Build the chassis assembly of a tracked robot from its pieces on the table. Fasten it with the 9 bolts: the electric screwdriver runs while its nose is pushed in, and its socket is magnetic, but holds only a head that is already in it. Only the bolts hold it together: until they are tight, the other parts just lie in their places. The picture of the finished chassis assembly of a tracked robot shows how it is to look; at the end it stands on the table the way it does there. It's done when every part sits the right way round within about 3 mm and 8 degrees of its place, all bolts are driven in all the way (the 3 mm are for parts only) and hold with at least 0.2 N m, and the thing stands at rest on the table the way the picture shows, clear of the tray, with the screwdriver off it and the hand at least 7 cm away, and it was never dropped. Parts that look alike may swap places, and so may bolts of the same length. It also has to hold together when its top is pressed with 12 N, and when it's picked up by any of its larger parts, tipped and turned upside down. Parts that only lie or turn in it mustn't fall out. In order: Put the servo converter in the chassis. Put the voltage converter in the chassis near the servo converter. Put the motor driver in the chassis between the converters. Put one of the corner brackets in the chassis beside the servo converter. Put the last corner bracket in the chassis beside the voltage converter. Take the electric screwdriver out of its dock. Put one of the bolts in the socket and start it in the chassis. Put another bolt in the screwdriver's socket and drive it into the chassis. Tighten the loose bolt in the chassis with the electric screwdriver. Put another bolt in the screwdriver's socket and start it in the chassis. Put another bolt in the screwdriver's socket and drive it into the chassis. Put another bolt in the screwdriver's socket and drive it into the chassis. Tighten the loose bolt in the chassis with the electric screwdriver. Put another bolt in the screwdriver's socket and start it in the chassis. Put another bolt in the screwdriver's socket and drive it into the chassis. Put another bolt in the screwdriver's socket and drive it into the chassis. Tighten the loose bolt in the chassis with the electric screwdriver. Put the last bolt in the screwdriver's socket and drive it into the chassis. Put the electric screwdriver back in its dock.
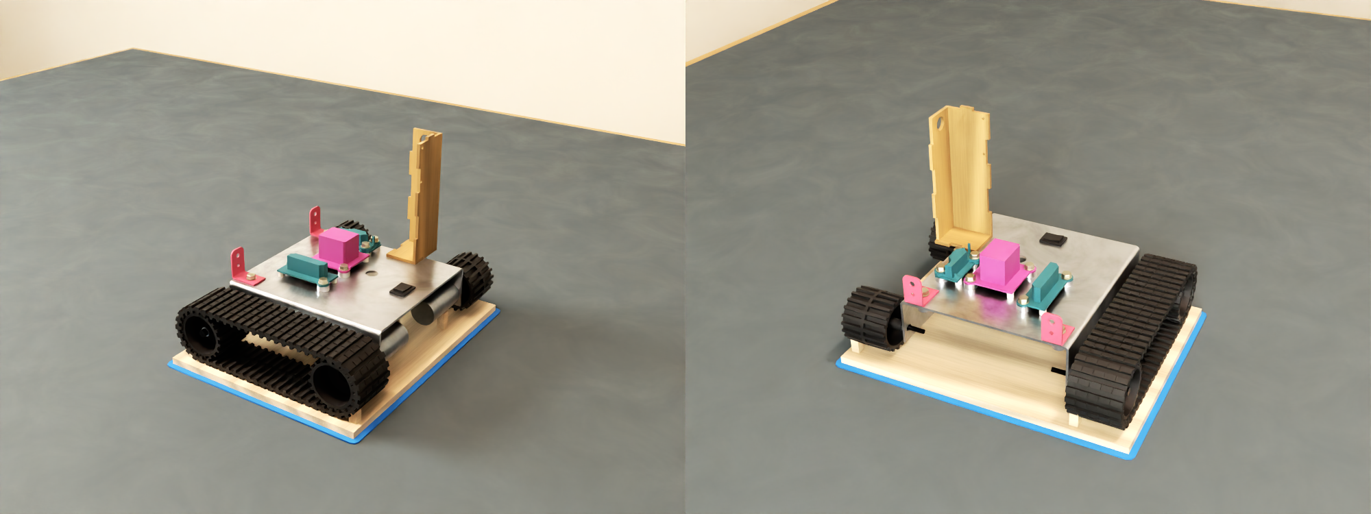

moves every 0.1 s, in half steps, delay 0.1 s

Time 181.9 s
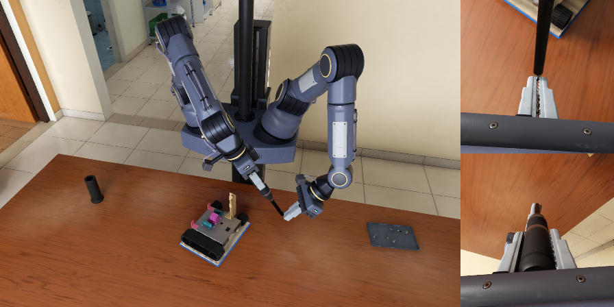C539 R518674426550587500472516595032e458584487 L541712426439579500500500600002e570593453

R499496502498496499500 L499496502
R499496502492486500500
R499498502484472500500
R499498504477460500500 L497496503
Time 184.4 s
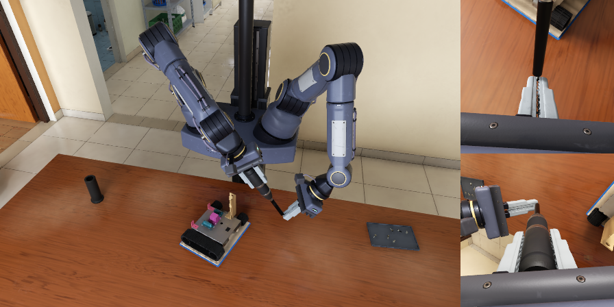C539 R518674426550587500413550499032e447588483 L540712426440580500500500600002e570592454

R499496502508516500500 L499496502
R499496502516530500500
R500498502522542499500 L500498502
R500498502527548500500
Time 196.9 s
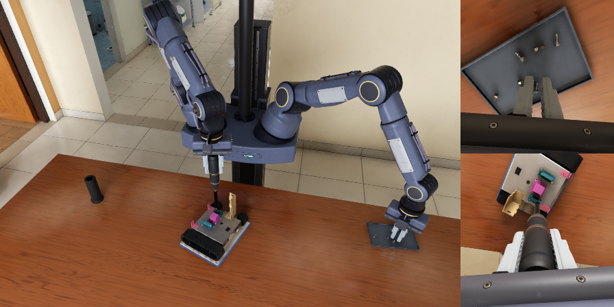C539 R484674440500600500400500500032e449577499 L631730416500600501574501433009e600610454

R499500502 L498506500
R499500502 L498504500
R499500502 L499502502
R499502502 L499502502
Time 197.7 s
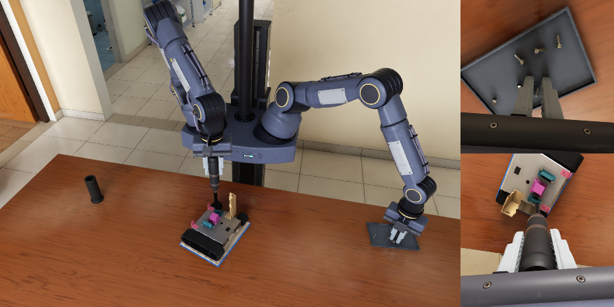C539 R484676440500600500400500500032e449577498 L631731416500600500574500433009e600611453

L498498500500502500491
hold
hold
hold
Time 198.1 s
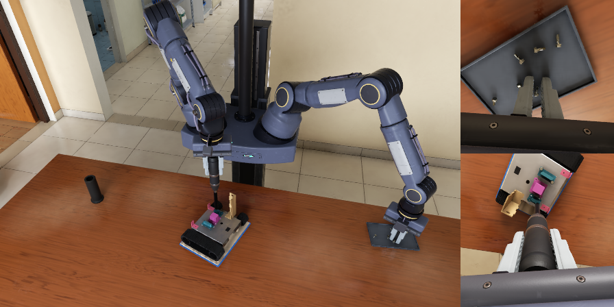C539 R484676440500600500400500500032e449577498 L631731416500600501574501433002e600611453

hold
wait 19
R500496502
R500498500
R500500500
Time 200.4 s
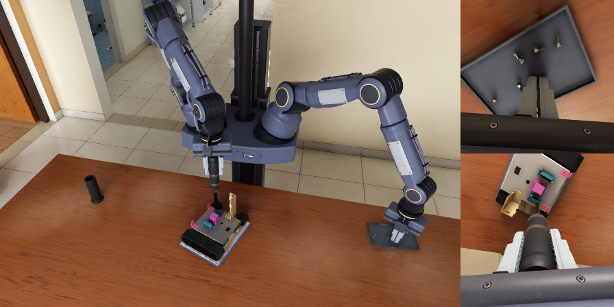C539 R484675440500600500400500500032e449577498 L631731416500600501574501433002e600611453

hold
R499500502
R497500505
hold
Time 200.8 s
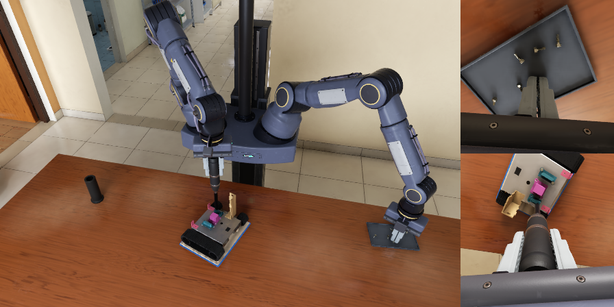C539 R484676440500600500400500500032e449577498 L631731416500600501574501433002e600611453

R499498502
hold
R500498502
hold
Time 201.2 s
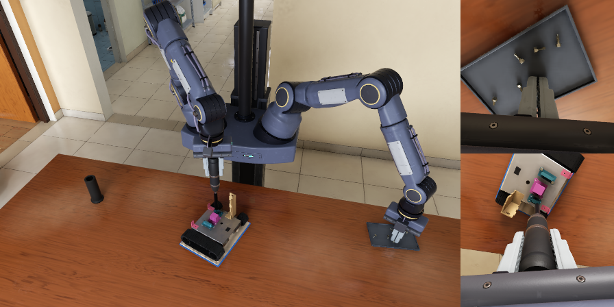C539 R484676440500600500400500500032e449577498 L631731416500600501574501433002e600611453

hold
R499498502
hold
R499500502
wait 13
R499502502 L499492502
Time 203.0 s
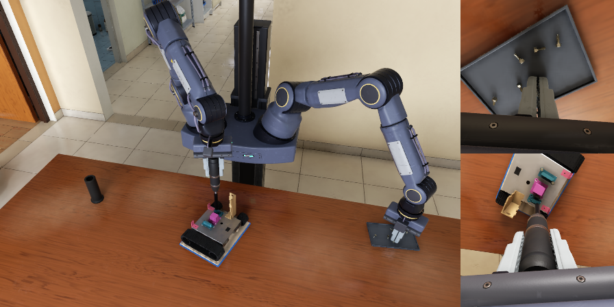C539 R484677440500600500400500500032e449577497 L631731416500600501574501433002e600611453

R499506502 L499484502
R499508502 L497476503
R499508502 L493474504500502502500e488484503
L477476506501510506500
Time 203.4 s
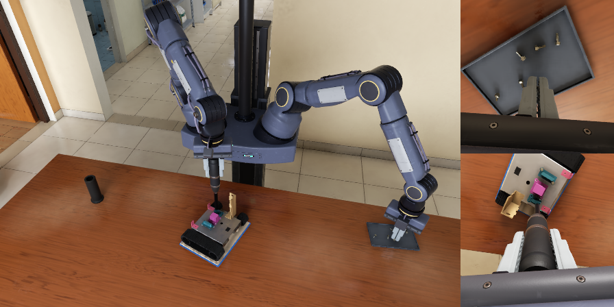C539 R484677440500600500400500500032e449577497 L631728416499600500574501432002e599609454

L454476507505520511500
R499506502 L428474508507532519500
L408472511509540527500
L394478512506544532500
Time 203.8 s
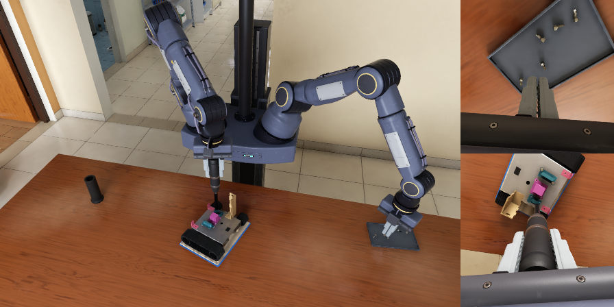C539 R484677440500600500400500500032e449577497 L618723418488599506558512419002e597605456

L387482512504546534500
R497498503 L386490514502546534500
R497492505 L384494515499546537500
R498482507 L382498515497544538500
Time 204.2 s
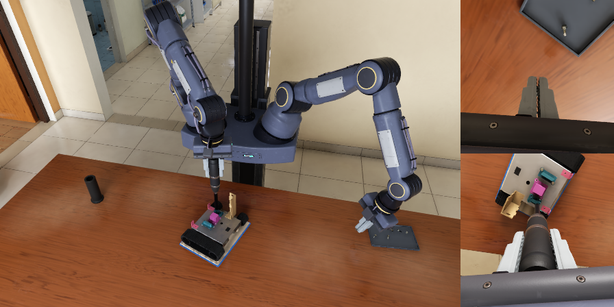C539 R484677440501600500400501500032e449577497 L594721420467593516523524406002e598604457

R498472507 L380498516495544538500
R499460504 L383498517491542539500
R500458500 L380498516490540542500
R500462498 L382500515488538542500e505536480
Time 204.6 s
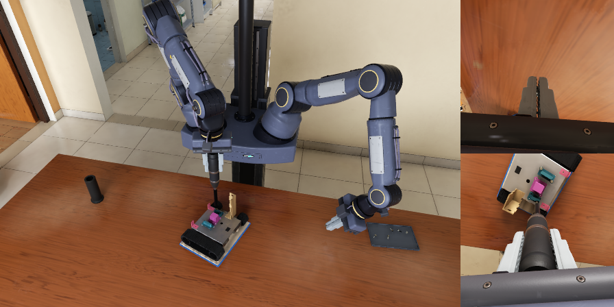C539 R484671440500600500400500500032e448576500 L570721423448582524487521403002e600609455

R500470498 L386502512485536541500
R500484500 L400502511486530536500
L416502511487524530500
L442498508491516521500
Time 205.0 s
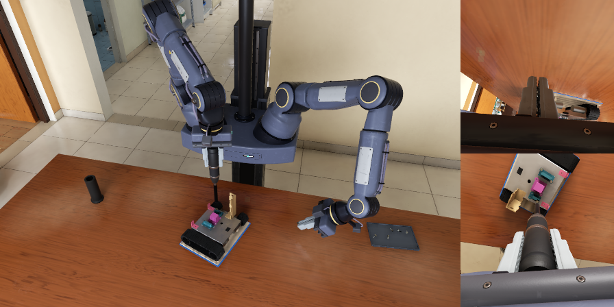C539 R484667440500600500400500500032e448575501 L549722425435569531462505408002e601617451

L463494507495508514500
L481490505498504507500
L491490504
hold
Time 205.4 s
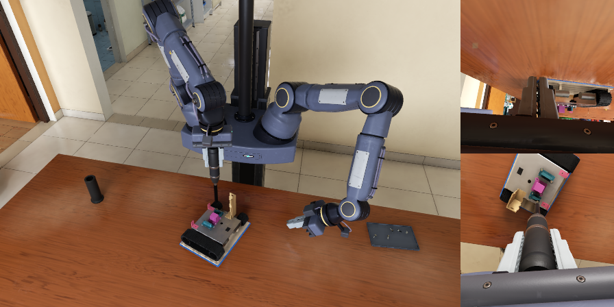C539 R484667440500600500400500500032e448575501 L544720425432566532458500409002e601618450

hold
L499498502
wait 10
R499496502
R499486504500498498500
R501474504497496497500
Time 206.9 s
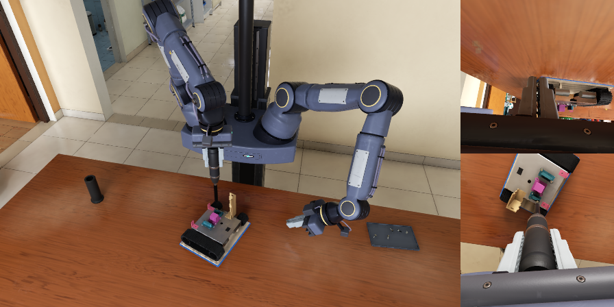C539 R484667440500600500400500499032e448575502 L544720425432566532458500409002e601618450

R501456504496494493500
R505438505495492489500
R514428505493490487500
R523430502490488486500
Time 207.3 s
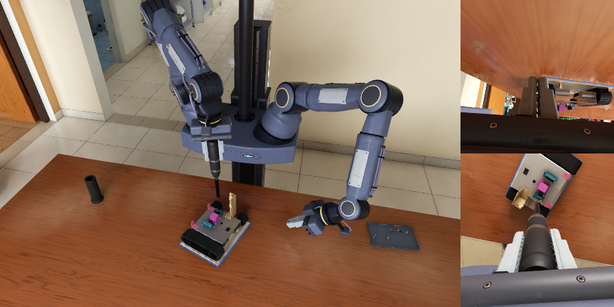C539 R485657440506600497400506494032e444573507 L544720425432566532458500409002e601618450

R539448500492488484500
R551468498492488484500
R566486492490488484500
R574498492488486484500
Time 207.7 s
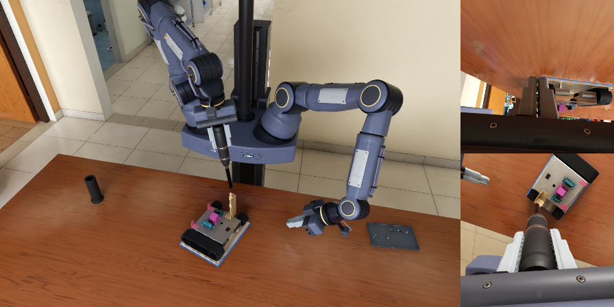C539 R494648439518598492402516485032e444573509 L544720425432566532458500409002e601618450

R576504491487486483500
R575508494487488483500
R565520494490488484500
R559536496488488484500
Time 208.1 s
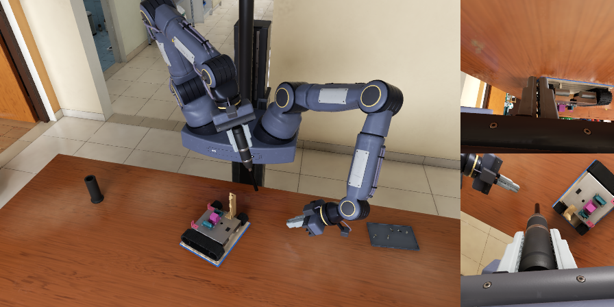C539 R510650437530594486407526475032e447574505 L544720425432566532458500409002e601618450

R539558499488488484500
R528576503488488484500
R514580505488490486500
R505572505489492490500
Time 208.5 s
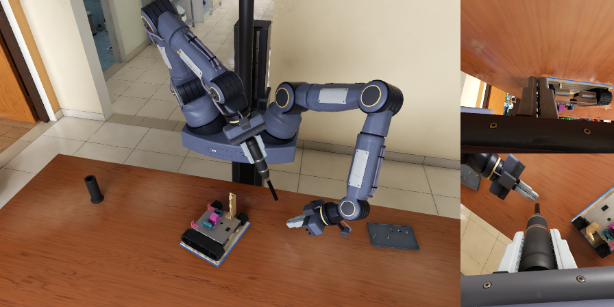C539 R518663436541589482412533464032e447577499 L544720425432566532458500409002e601618450

R503550505492494494500
R503534503
R502518501
R502510501500500498500
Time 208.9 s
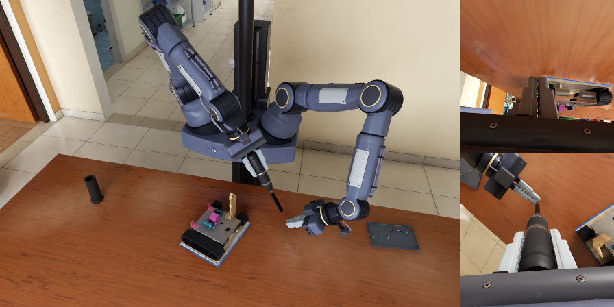C539 R520674437545587479415534460032e447580494 L544720425432566532458500409002e601618450

hold
R499498502
hold
hold
hold
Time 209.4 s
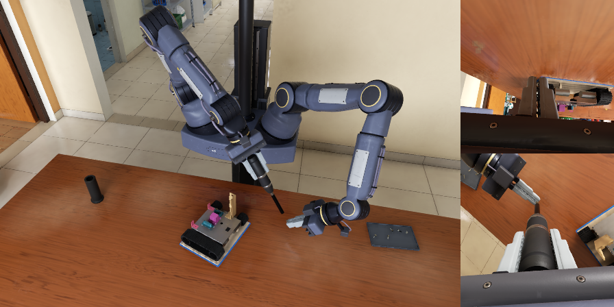C539 R520675436545587479415535460032e447580494 L544720425432566532458500409002e601618450

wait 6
L497496503501500504500
L491490504505500513500
L489482507508498515500
L487478507
L487476507501500504500
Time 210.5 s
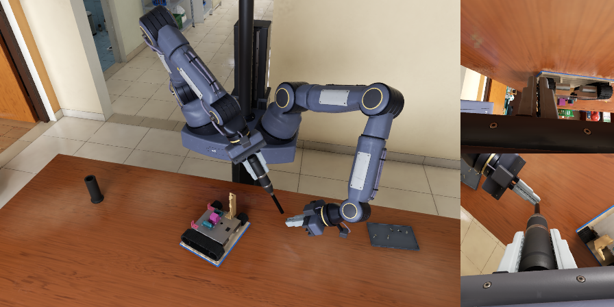C539 R520675436545587479415535460032e447580494 L543718426427560534459501409002e603620451

L487478507
L489484507
L493488504
L497490503
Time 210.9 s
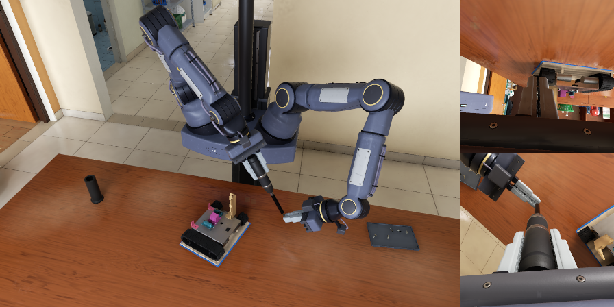C539 R520675436545587479415535460032e447580494 L540714427427559534458500409002e602618451

L497490503
hold
L497496503
R499498502502504500500
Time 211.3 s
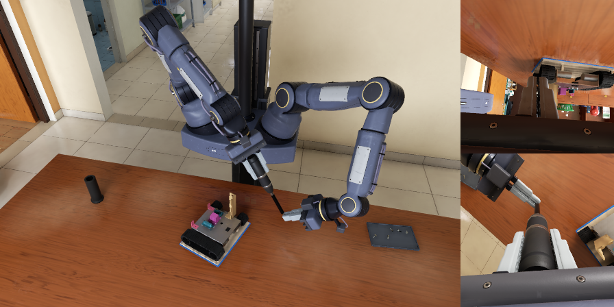C539 R520675436545587479415535460032e447580494 L540713427427559534458500409002e602617452

R499498502507514496500 L499496502
R499496502513526493500
R499496502518538489500 L497496505
R499496502524546488500
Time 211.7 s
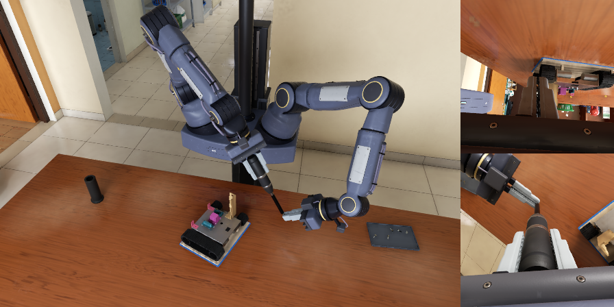C539 R520675436545587479412540473032e448579495 L540713427427559534458500409002e602617452

R499496502526552487500
R499498502528554487500
R500498502526554487500 L498496500
R498498500528554487500
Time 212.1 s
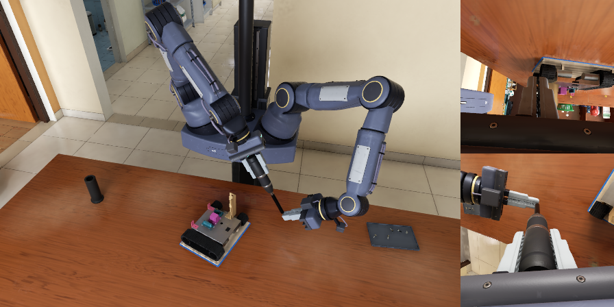C539 R520675436546586480414549515032e452578497 L540713427427559534458500409002e602616452

R499496502528554487500 L499496502
R499498502526552487500
R499498502526550489500
R499496502522542490500 L499498502
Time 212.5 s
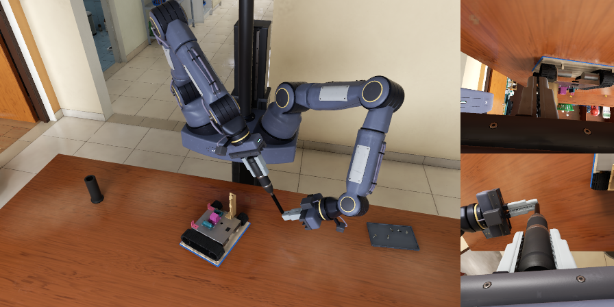C539 R520675436546586479432549555032e455577498 L540712427427559534458500409001e602616452

R499496502515532494500 L499498502
R499496502509520496500
hold
hold
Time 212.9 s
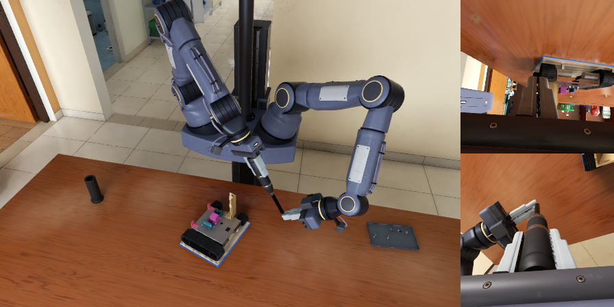C539 R520674436545587480447545572032e457576499 L540712427427559534458500409002e602616452

hold
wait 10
L499498502500500498514
L499498502500500498508
hold
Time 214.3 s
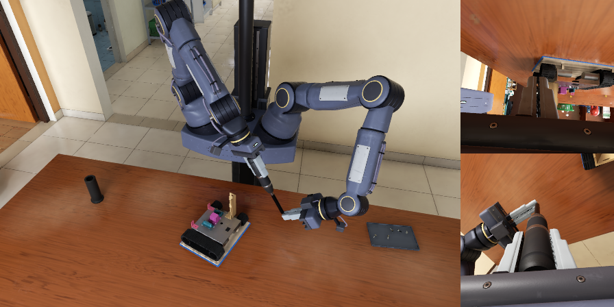C539 R520675436546587480447545572032e457576499 L540712427427559534458500409002e602616452

hold
hold
hold
R497496503
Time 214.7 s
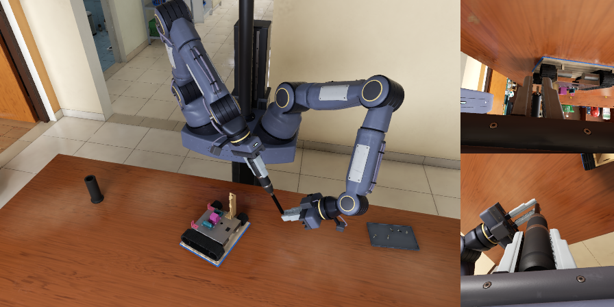C539 R520675436545587479447545572032e457576499 L540712427427559534458501409009e602616452

R493488506 L502496500
R489480507 L508492498
R487472507 L514490497
R489468507500500502500 L518490498503496495500
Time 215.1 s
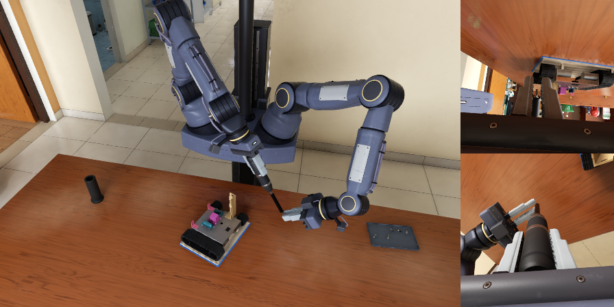C539 R519672437545587479447545572032e456575502 L541712427427559534458501409009e602615453

R497456503499496504500 L532498496507490488500
R504442501498492509500 L549504496513484478500
R505426497499488513500 L572512492518474467500
R499416496498484517500 L592514489522464457500
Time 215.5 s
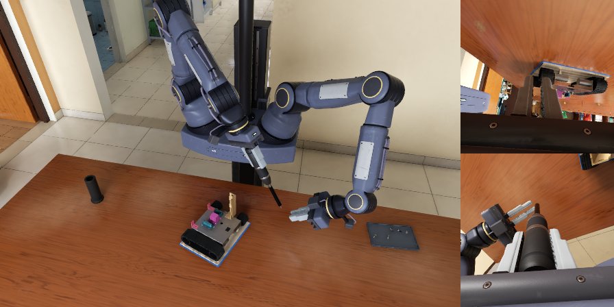C539 R519663437542589481442542570032e457573506 L549712426431565532467511406009e601611454

R481424497498482517500 L604516488521458451500
R461442500498480517500 L609516489519456452500
R438464501500480518500 L606516488517452452500
R424478502500480518500 L610518487515448453500e479480499
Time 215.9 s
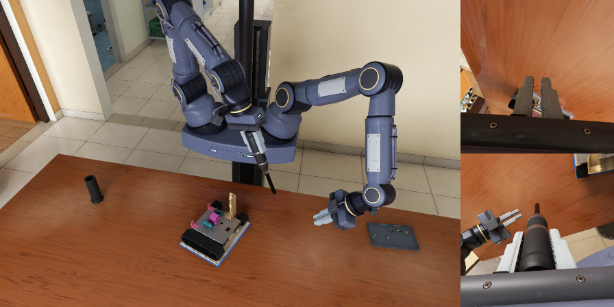C539 R514649436532593485429534561032e456571509 L571715423447581524503530405009e599605457

R416488502500480518500 L610518487513446453500
R414492503500478518500 L609518489510444456500
R419496504502478518500 L606518488506444459500
R420500503504480517500 L609518489502442460500
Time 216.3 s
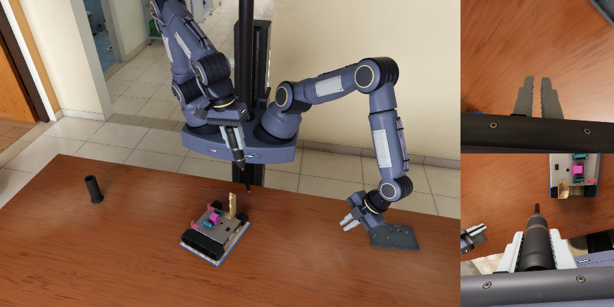C539 R497647436521597490416523549032e451571511 L594720420468594515550530418009e595603456

R436516501504480517500 L606518488499442461500
R454534499504478517500 L606516488495442462500
R481558497504478517500 L594514489494450468500
R499570494504480516500 L573512494494460477500
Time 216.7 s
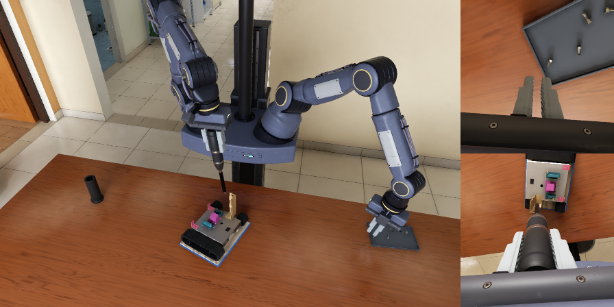C539 R485652436510599496407510536032e451573507 L616723417490599505584511446009e594604454

R507572496505484513500 L547514497494472485500
R508560498504488509500 L526514498496484491500
R506550500501492506500 L511516501499494494500
R504544501 L503514503
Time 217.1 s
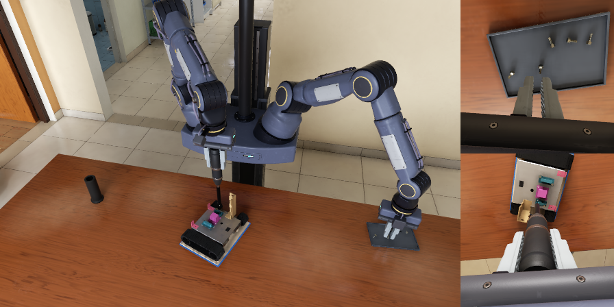C539 R487667434501600500404501526032e457576499 L625727416499600501592501462009e594607452

R500532502 L499508502
R499522502500500500500
R499510502
hold
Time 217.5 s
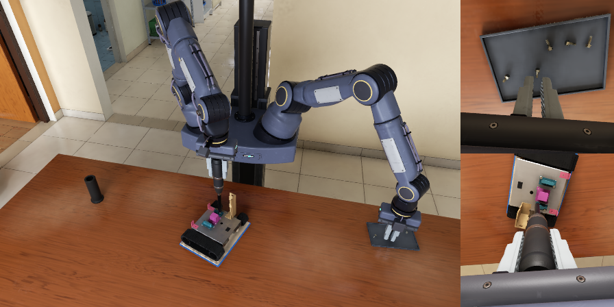C539 R487674434500600500403500525032e458577497 L626728416500600501592500462009e594608452

hold
hold
hold
hold
L499498502
